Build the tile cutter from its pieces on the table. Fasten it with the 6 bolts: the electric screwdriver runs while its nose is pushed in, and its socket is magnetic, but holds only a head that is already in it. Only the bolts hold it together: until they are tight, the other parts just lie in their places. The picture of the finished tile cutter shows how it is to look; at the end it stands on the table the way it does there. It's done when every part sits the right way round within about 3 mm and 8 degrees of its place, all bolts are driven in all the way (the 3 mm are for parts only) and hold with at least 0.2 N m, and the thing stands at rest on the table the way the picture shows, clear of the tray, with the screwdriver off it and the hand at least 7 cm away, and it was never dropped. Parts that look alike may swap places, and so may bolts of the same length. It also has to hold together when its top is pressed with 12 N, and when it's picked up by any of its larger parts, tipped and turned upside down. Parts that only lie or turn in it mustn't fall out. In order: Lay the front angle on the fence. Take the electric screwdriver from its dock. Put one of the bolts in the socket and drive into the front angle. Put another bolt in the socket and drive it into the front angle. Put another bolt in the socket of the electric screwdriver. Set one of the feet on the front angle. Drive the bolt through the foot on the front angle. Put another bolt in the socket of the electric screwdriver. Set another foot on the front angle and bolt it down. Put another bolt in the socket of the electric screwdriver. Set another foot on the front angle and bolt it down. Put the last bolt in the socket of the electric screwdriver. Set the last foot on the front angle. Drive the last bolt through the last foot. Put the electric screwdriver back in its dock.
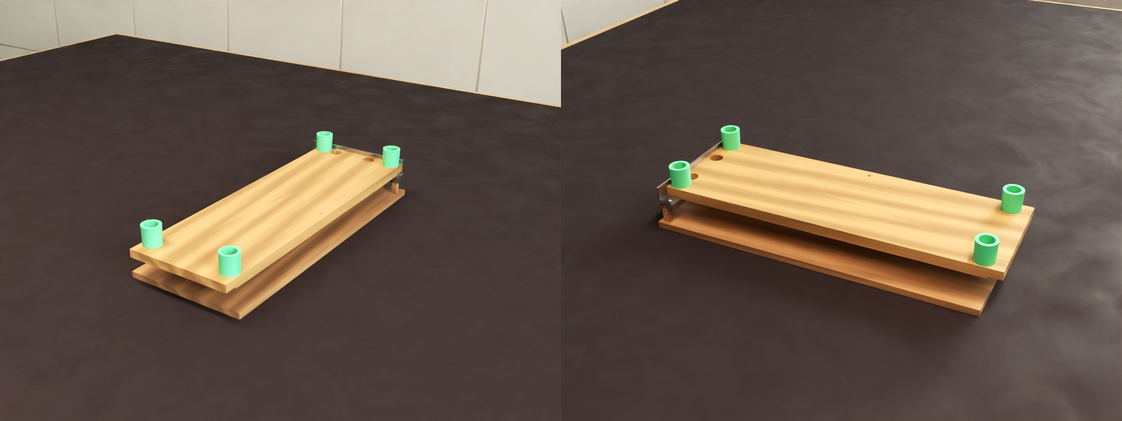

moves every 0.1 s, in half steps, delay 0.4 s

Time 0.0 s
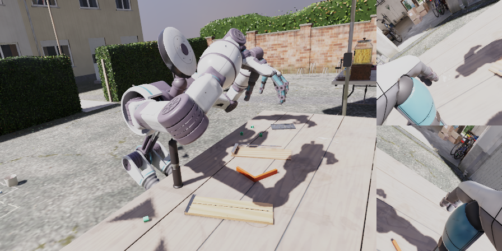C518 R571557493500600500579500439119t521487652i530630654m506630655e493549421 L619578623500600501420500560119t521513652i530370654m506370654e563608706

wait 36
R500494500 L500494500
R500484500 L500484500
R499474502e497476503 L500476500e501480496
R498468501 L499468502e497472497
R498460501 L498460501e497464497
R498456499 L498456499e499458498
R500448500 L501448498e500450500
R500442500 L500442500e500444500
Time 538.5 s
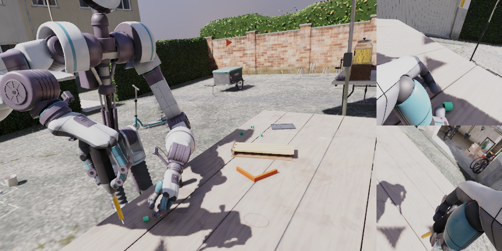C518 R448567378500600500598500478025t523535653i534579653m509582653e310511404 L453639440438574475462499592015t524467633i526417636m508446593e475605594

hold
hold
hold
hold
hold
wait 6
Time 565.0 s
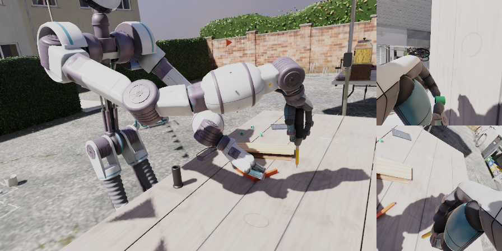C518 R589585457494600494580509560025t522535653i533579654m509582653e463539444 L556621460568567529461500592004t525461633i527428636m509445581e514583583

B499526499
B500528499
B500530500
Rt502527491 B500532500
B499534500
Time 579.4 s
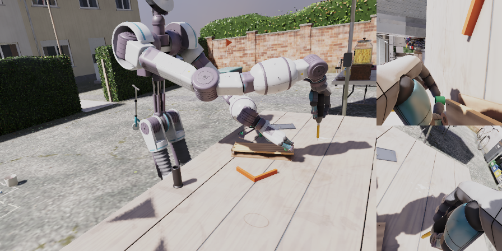C518 R643591529493600493580509560025t523535653i533579654m509582653e516541518 L609631531568567529460500592004t525461633i527428636m509445581e565586654

hold
hold
hold
hold
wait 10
Rt501526492i498490496
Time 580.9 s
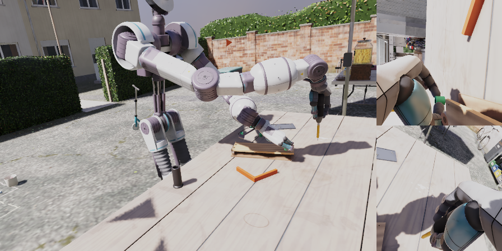C518 R643591529493600493580509560025t523535653i533579654m509582653e516541518 L609631531568567529460500592004t525461633i527428636m509445581e565586654

hold
hold
hold
hold
hold
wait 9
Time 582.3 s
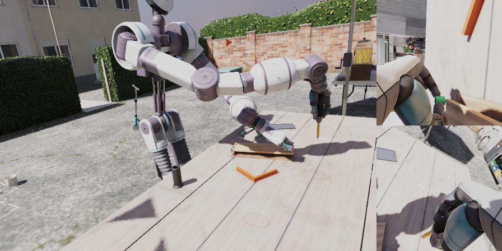C518 R643591529493600493580509560025t523536653i533579653m509582653e516541518 L609631531568567529460500592004t525461633i527428636m509445581e565586654

Ri499490497
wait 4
Rm499486494
hold
hold
Rm500486494
hold
hold
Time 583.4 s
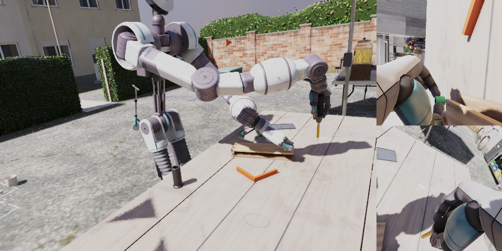C518 R643591529493600493580509560024t523536653i534579653m508582653e516541518 L609631531568567529460500592004t525461633i527428636m509445581e565586654

hold
hold
hold
hold
hold
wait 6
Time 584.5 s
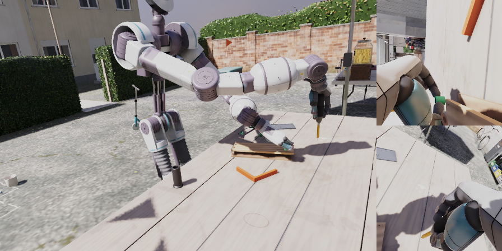C518 R643591529493600493580509560024t523536653i534579653m508582653e516541518 L609631531568567529460500592004t525461633i527428636m509445581e565586654

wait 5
Rt500525491
hold
hold
hold
hold
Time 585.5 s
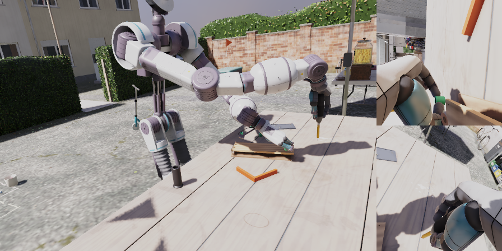C518 R643591529493600493580509560024t523536653i534579653m508582653e516541518 L609631531568567529460500592004t525461633i527428636m509445581e565586654

hold
hold
hold
Ri498490497
hold
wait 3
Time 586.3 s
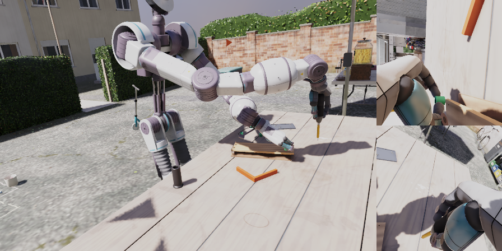C518 R643591529493600493580509560024t523536653i534579653m508582653e516541518 L609631531568567529460500592004t525461633i527428636m509445581e565586654

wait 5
L502500501
L509504505498500499500
L518506509496500501500
L522510510494500500500
L521510508494500500500
L513512506496500499500
L508510502496502499500
L504510501
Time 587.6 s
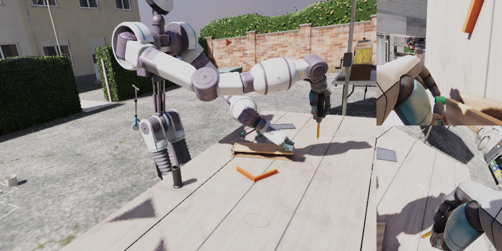C518 R643591529493600493580509560024t522536653i533579653m508582653e516541518 L611631531568568529460501592004t525461633i527428636m509445581e565586655

L502510501t501497499i501503499
Lt500499500i500501500
Lt500501500i500499500
hold
Lt500501500i500499500
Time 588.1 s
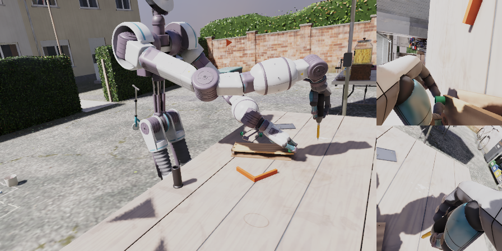C518 R643591529493600493580509560024t522536653i533579653m508582653e516541518 L614634533568569525461504592004t525461633i527428636m509445581e565586658

Lt500501500i500499500
Lt500503500i499497500
Lt500506500i499493499m500501504
Lt500504500m500501507
Lt500501500m500501509
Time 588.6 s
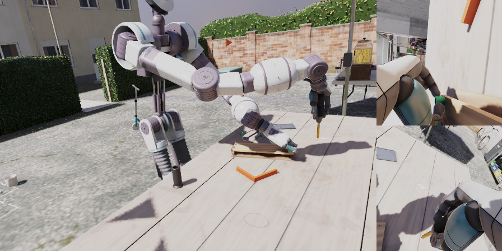C518 R643591529493600493580509560024t522536653i533579653m508582653e516541518 L614635533568569525461505592006t524462633i527426636m509445581e565586658

Lt500498500m500500507
Lt500497500m500500505
Lt500498500
hold
hold
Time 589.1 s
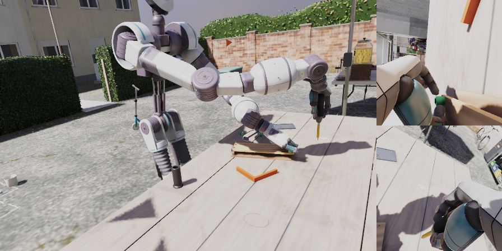C518 R643591529493600493580509560024t522536653i533579653m508582653e516541518 L614635533568569525461505592014t524467633i526420635m509446587e565586658

hold
Lm500500501
hold
hold
hold
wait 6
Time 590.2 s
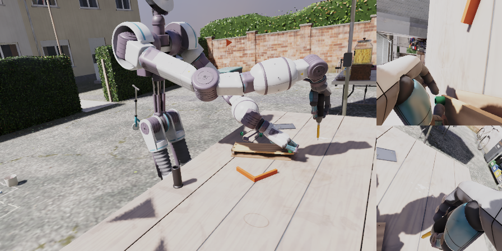C518 R643591529493600493580509560024t522536653i533579653m508582653e516541518 L614635533568569525461505592011t524464633i526419635m509446593e565586658

hold
hold
hold
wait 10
Rt500525492
hold
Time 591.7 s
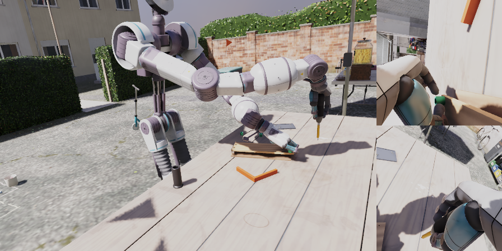C518 R643591529493600493580509560024t522536653i533579653m508582653e516541518 L614635533568569525461505592011t524464633i526419635m509446593e565586658

hold
hold
hold
hold
hold
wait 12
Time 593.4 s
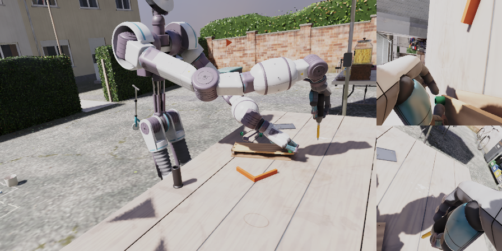C518 R643591529493600493580509560024t522536653i533579653m508582653e516541518 L614635533568569525461505592011t524464633i526419635m509446593e565586658

hold
hold
hold
hold
hold
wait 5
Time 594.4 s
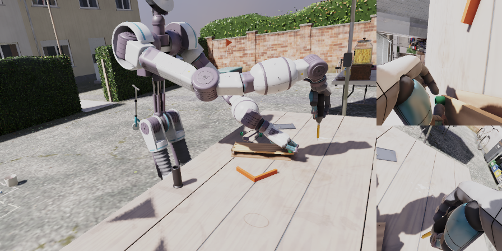C518 R643591529493600493580509560024t522536653i533579653m508582653e516541518 L614635533568569525461505592011t524464633i526419635m509446593e565586658

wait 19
L496492499e507494498
L490476497
L490464497498500506500t500498500i500502500
L495468505493500519500t500499499m500500499
L501474511488500528500t500497499i500503499m500500496
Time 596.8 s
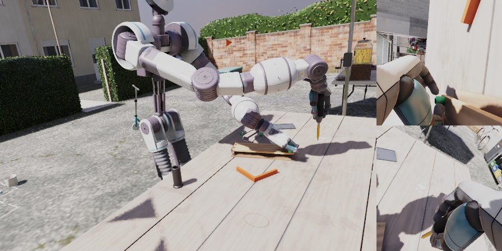C518 R643591529493600493580509560024t522536653i533579653m508582653e516541518 L614635533568569525461505592011t524464633i526419635m509446593e565586658

L506482516487500534500i500503499
L506486516486502536500m500500496
Rt499525492 L509490519486502536500t500498500m500500496
L510490517486500536500i500501500m500500496
L511490520486500536500t500498500i500501500m500500496
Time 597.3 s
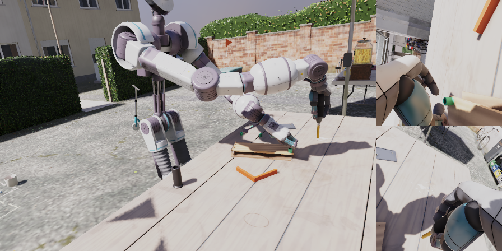C518 R643591528494600493580509560024t522536653i533579653m508582653e516541518 L612629533560577522461504592008t524463633i526421635m509446592e568584661

L509492519484500537500i500502500m500500496e520480534
Rt500526492 L509494519484500537500t500498500
L509496519486502538500i500502500m500499498
L511498520486502536500t500498499i500502500
L514500518486500536500
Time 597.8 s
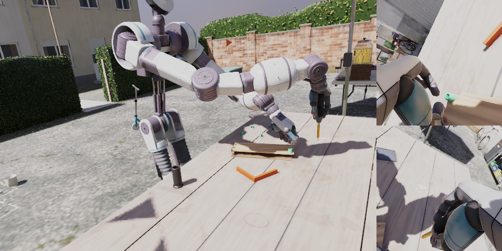C518 R643591529494600493580509560024t522535653i533579653m508582653e516541518 L613626537532594511460503592004t524460633i527424634m509446585e572580669

Rt501526491 L509504519486500538500t500498500i500502500
L509506519484502537500t500498500m500500499
L511508520484502537500t500498500
L512508518486500536500t500498500i500502500
L510508517486500536500t500498500
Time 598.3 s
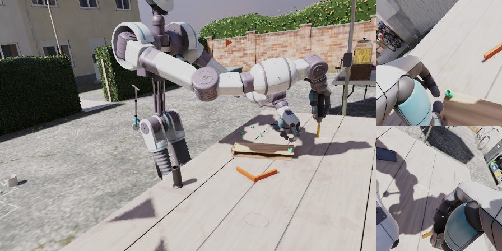C518 R643591529494600493580509560024t522536653i533579653m508582653e516541518 L615625541500600498461502592001t524458632i527427634m509445582e575576677

R491496502 L508510517486500536500
R474496503500506500500 L510512517486502536500t500498500i500502500
R453494506500512500500 L508516515487502534500
R429492510500518500500 L503526511488500530500t500498500
R411490513502522501500 L496534505492500521500t500498500i500502500
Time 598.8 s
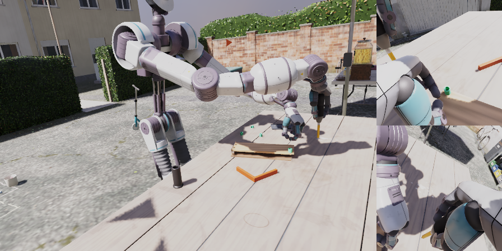C518 R643591529494600493580509560024t522536653i533579653m508582653e516541518 L616627546467593485461501592000t524455632i527429634m509445581e576575680

R405492515502524501500 L491536502497500512500
R415502514502522501500 L492526498t500498499
R437524512501516502500 Lt500498499i500502499
R462540508501510502500
R484540506
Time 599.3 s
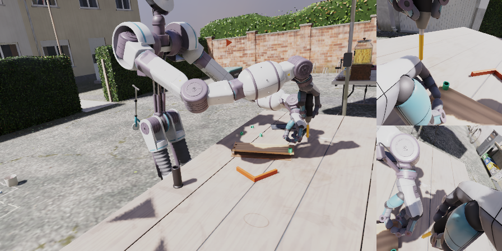C518 R629590531493600494587509549024t522536653i533579653m508582653e501553508 L616632549443578476462500592000t524453632i527431634m509445581e573579676

R495528503 Li500501500
hold
hold
Lt500498500
hold
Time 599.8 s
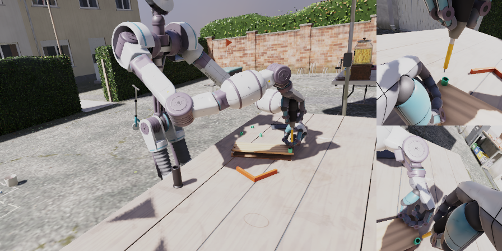C518 R614597534492600496592509538024t522536653i533579653m508582653e486563504 L615635548441577476462500592000t524451632i528433634m509445581e571580675

hold
Li500502500
L500500500
Li500502499
Rt502526491 Lt500498499
